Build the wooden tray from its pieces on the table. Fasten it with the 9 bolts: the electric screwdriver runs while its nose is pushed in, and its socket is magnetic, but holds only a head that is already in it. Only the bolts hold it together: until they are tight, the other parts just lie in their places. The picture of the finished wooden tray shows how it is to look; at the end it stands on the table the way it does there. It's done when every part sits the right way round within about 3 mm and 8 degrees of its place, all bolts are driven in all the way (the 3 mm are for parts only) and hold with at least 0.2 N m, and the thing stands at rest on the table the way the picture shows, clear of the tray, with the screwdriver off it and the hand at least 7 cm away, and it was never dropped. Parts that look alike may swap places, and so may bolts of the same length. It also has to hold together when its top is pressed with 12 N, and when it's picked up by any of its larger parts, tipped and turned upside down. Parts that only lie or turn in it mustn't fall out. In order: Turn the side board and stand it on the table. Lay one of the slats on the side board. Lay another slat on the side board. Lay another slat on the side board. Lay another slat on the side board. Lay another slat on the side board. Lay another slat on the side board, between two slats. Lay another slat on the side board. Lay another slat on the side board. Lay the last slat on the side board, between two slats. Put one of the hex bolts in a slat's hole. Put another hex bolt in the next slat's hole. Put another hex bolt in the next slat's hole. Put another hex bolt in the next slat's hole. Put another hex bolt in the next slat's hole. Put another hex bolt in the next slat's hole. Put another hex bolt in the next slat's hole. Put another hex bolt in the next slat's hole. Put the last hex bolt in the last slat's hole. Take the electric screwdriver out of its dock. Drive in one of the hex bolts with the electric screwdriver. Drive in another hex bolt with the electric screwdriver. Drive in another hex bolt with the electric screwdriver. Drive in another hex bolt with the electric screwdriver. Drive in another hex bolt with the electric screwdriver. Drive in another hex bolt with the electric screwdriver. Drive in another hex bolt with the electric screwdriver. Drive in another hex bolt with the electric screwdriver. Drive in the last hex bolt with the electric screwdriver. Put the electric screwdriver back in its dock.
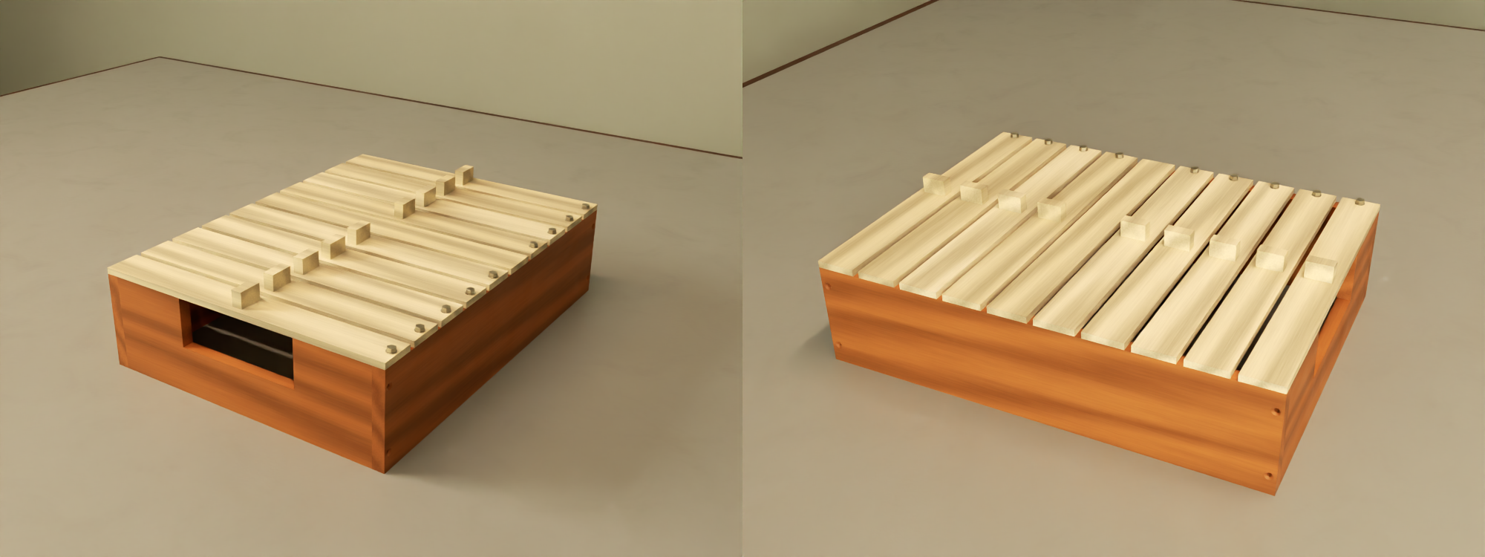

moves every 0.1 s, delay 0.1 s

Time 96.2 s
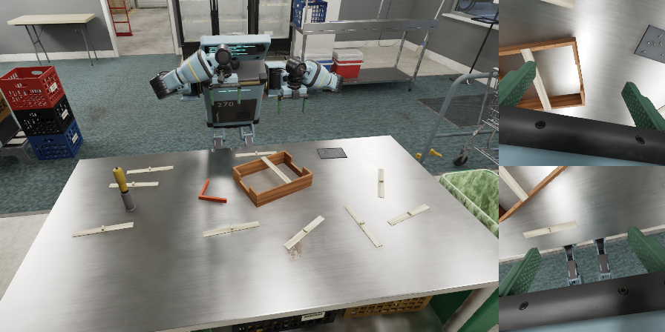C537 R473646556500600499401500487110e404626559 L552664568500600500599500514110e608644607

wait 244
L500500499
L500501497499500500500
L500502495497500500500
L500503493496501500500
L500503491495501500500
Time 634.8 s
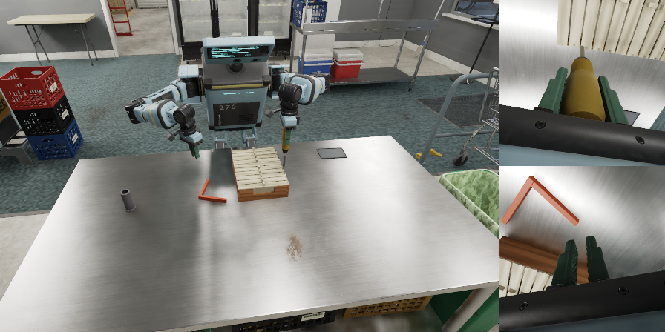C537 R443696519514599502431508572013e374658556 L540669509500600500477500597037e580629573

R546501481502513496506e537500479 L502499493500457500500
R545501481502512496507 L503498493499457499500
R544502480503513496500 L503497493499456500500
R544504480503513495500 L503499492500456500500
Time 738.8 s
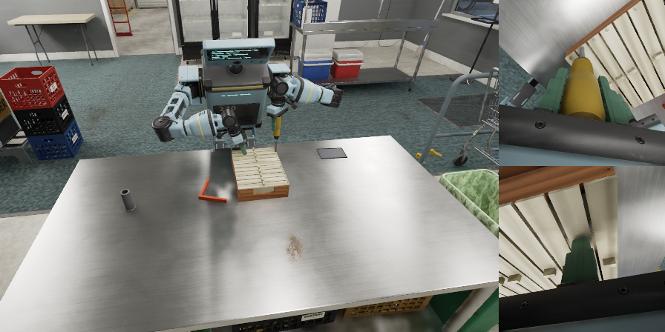C537 R495715555534594503487501599000e400674547 L534682560501600499433500425037e603651585

hold
hold
Le488543489
hold
L501506499
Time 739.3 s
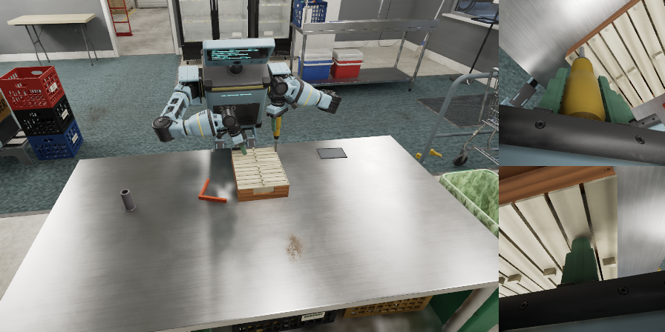C537 R495715555534594503487501599000e400674547 L534682561501600499433500426037e600661582

hold
hold
hold
hold
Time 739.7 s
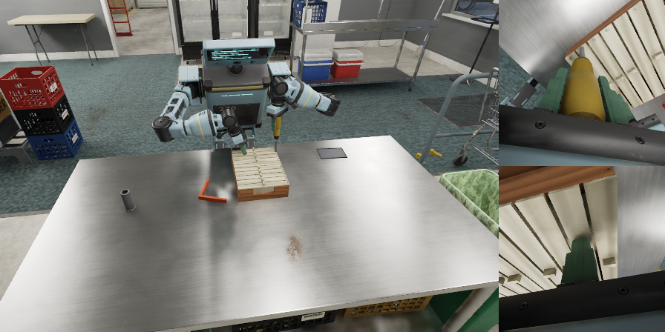C537 R495715555534594503487501599000e400674547 L534682560501600499433500426037e600661582

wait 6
L501503500
L501499500e503493502
L501492501e504483503
L501485503e504477503
R500500499 L499486511e505477504
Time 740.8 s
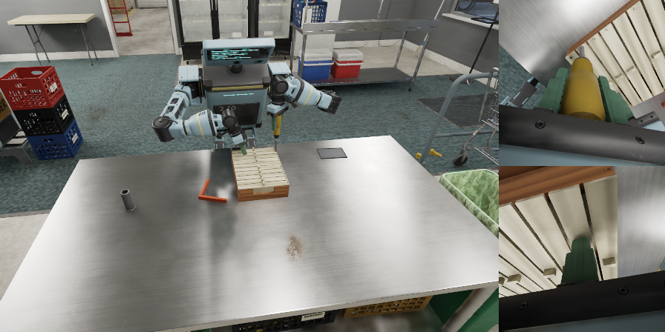C537 R495715555534594504486501599000e400674547 L534678561501600499433500426037e601655583

R500496500 L497493519e507480507
R499495506 L497499518e507486508
R498497514e499500500 L498501512e505491506
R497501517
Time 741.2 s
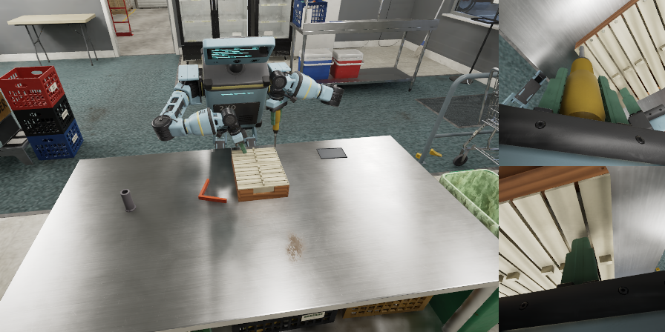C537 R494713557534594503486501599000e400673547 L533677568501600499433500426037e603648585

R497502517 L500500501
R499501510
R500507504
R501506500
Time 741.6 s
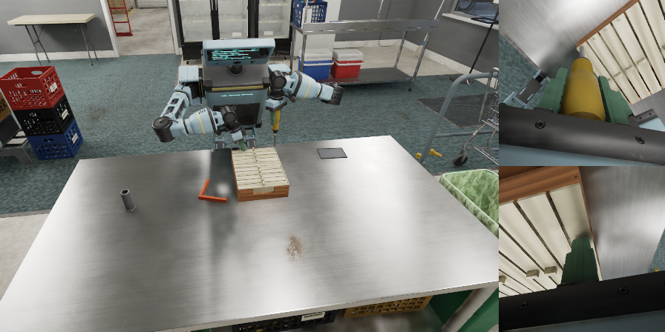C537 R494715562534594504487501599000e400675547 L533677568501600499433500426037e603648585

hold
hold
hold
hold
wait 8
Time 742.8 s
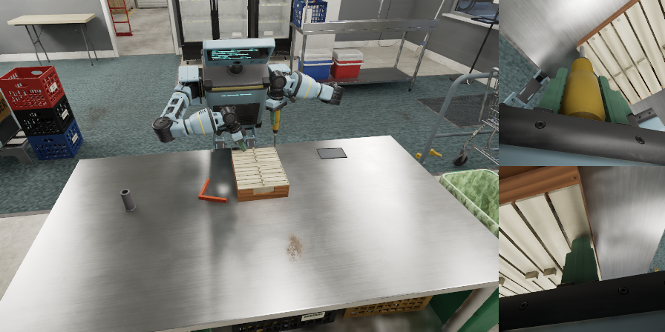C537 R494715562534594504487501599000e400675547 L533678568501600499433500426037e603648585

hold
hold
hold
hold
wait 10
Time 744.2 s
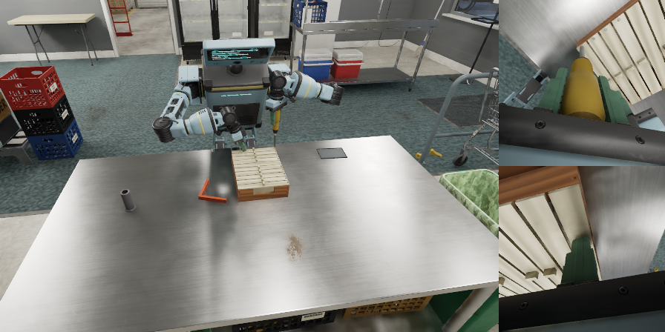C537 R494715562534594504487501599000e400675547 L533678568501600499433500426037e603648585

L500500500
L499503500
L499505500
L499506499
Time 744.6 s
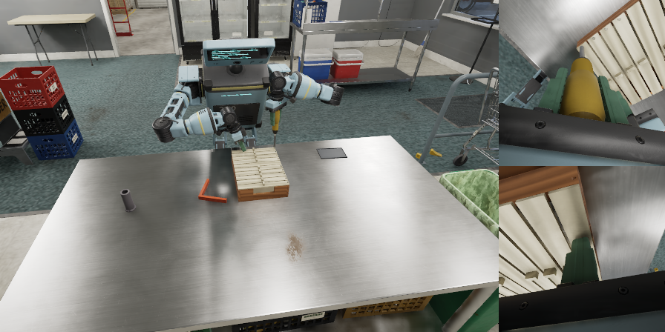C537 R494715562534594504487501599000e400675547 L533679568501600499433500426037e603649585

L500506499
L501507500
hold
hold
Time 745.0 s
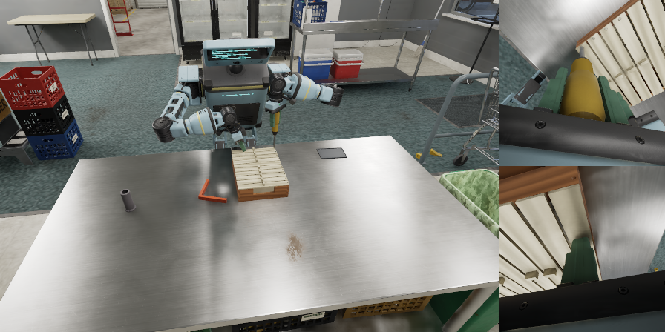C537 R494715562534594504487501599000e400675547 L533680568501600499433500425037e603650585

L500504500
L500505500
L500505500
L500505500
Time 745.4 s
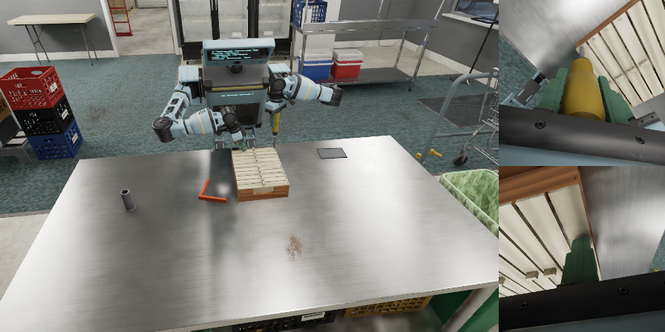C537 R494715562534594504487501599000e400675547 L533681568501600499433500425037e603650585

L500505500
L500506499
hold
hold
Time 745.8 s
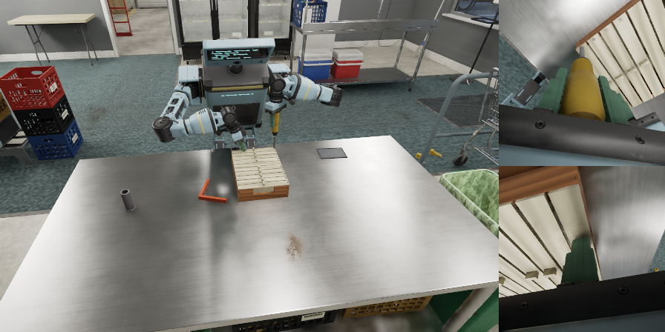C537 R494715562534594503487501599000e400675547 L533681568501600499433500425037e603650585

hold
hold
L500506500
hold
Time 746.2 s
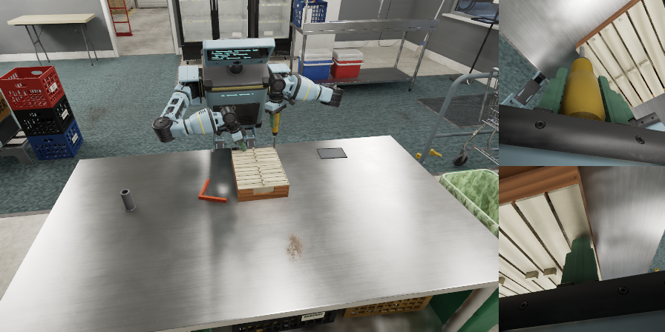C537 R494715562534594503487501599000e400675547 L532681568501600499433500425037e603650585

hold
hold
hold
L501506500
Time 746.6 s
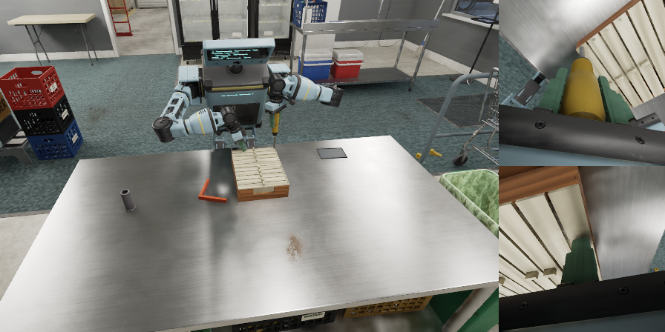C537 R494715562534594503487501599000e400675547 L532681568501600499433500425037e603650585

hold
hold
L500506499
hold
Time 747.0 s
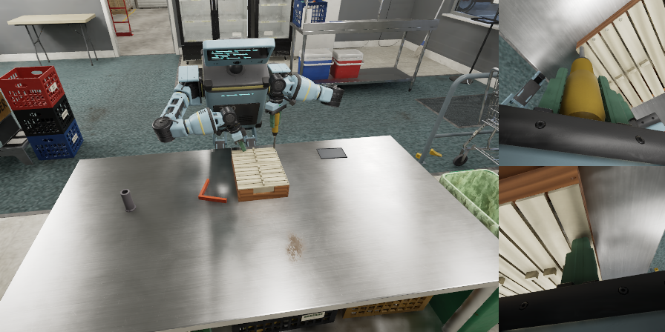C537 R494715562534594503487501599000e400675547 L533681568501600499433500425037e603650585

L500506500
hold
hold
hold
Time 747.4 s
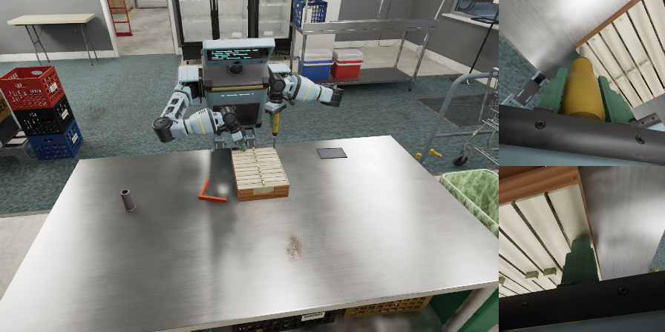C537 R494715562534594503487501599000e400675547 L533681568501600499433500425037e603651585

hold
L500506499
hold
L500506500
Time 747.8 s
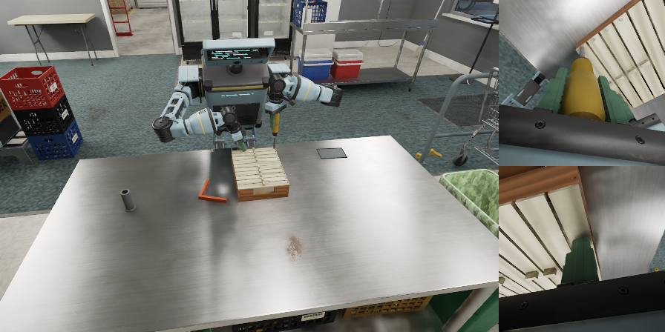C537 R494715562534594503487501599000e400675547 L533682568501600499433500425037e603651585

hold
hold
hold
L500506499
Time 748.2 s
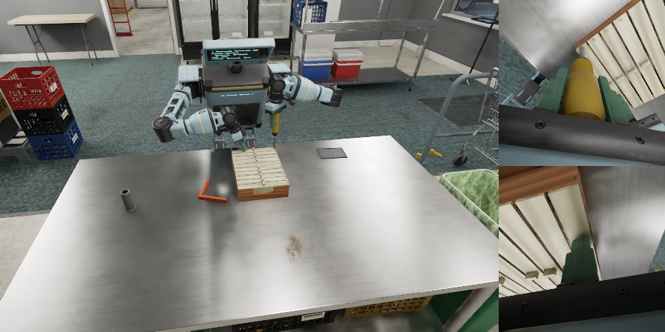C537 R494715562534594504487501599000e400675547 L533682568501600499433500425037e603651585

hold
L500506500
hold
hold
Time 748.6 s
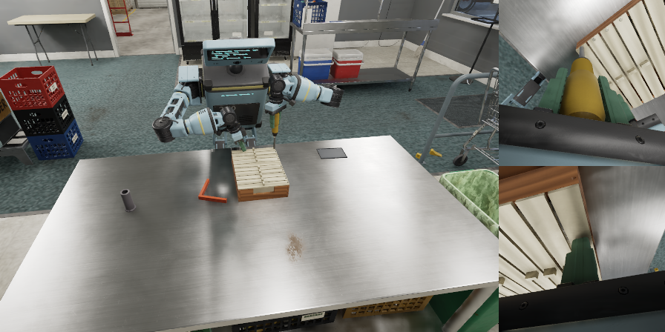C537 R494715562534594503487501599000e400675547 L533682568501600499434500425037e603651585

hold
hold
hold
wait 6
Le488546489
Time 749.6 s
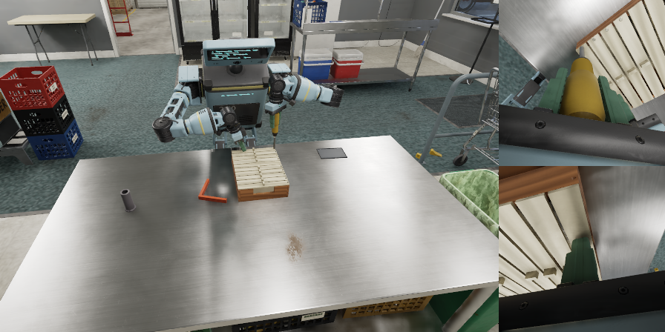C537 R494715562534594503487501599000e400675547 L533682568501600499433500425037e603651585

hold
L501507499
hold
hold
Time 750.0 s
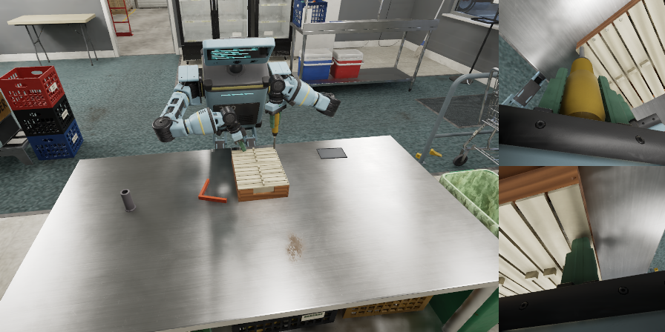C537 R494715562534594503487501599000e400675548 L533682568501600499433500426037e600661582

hold
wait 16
L500505500
L500502499e504496502
L501496500e505487503
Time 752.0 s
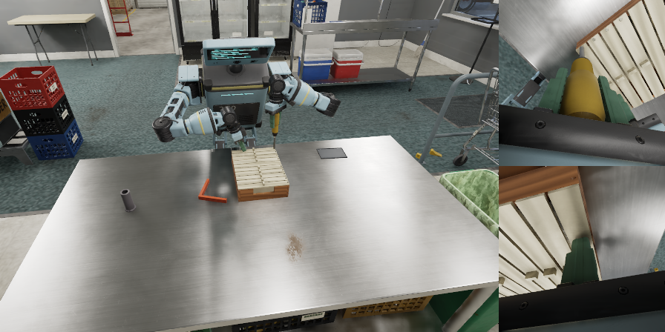C537 R494715562534594504487501599000e400675548 L533682568501600499433500426037e600660582

L501488500e505480504
R500500499 L501482500e504475503
R499495499500499500514 L500476500e503471503
R496484500500499500507 L500477501e502473504
